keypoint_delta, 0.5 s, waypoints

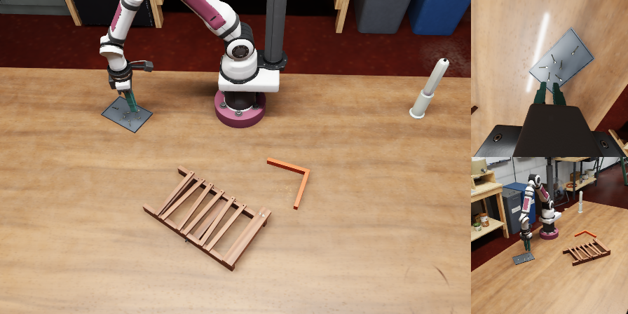R -353 1015 867, 1 100 0, -14 0 99, 13. Camera 1084, -2 84 55, 100 3 0

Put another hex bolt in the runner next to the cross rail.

R509552500499500500498499500
